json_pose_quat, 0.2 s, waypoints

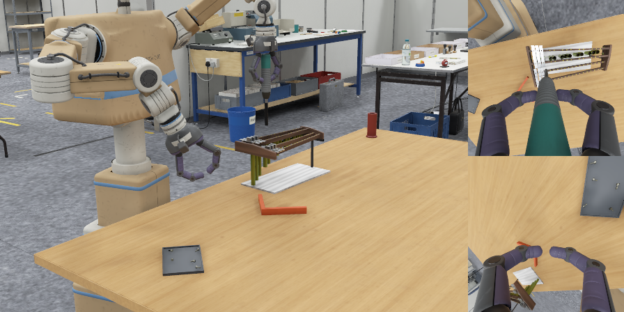R 421 -276 186, 36 33 -87, -80 -38 -47, 10, tips 0 -14 130, 0 13 130. L 386 218 345, 0 0 -100, 42 91 0, 24, tips 0 21 130, 0 -19 131. Base. Camera 1088 -1554 640, -40 87 -27, 91 41 -3
{"right": {"position": [0.421, -0.276, 0.186], "rotation": [0.242, -0.828, 0.501, -0.069], "gripper": 0.010, "thumb": [0.000, -0.014, 0.130], "index": [0.000, 0.013, 0.130]}, "left": {"position": [0.386, 0.218, 0.345], "rotation": [0.001, -0.217, -0.976, 0.000], "gripper": 0.024, "thumb": [0.000, 0.021, 0.130], "index": [0.000, -0.019, 0.131]}, "base": [0.000, 0.000, 0.000]}

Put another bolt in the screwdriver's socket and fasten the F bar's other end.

{"right": {"position": [0.422, -0.311, 0.185], "rotation": [0.188, -0.895, 0.389, -0.107], "thumb": [0.000, -0.013, 0.130]}, "left": {"position": [0.386, 0.218, 0.346], "gripper": 0.009, "thumb": [0.000, 0.008, 0.122], "index": [0.000, 0.003, 0.118]}}
